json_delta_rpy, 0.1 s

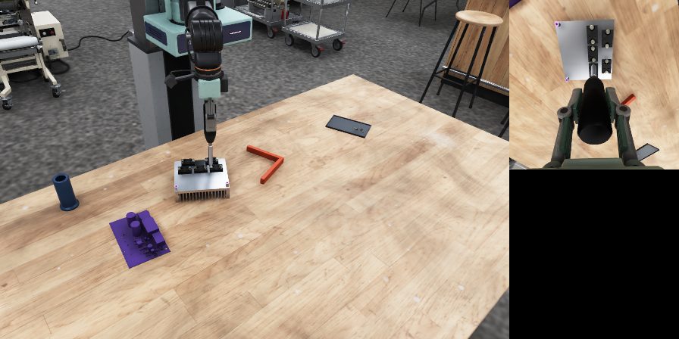R 599 -282 200, 0 1 -100, -87 49 0, 33. Base. Camera 1345 -763 723, -60 52 -61, 63 78 4

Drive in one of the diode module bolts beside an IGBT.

{"arm": {"position": {"x": 0.0, "y": -0.1, "z": -0.5}, "grip": 0.15}}
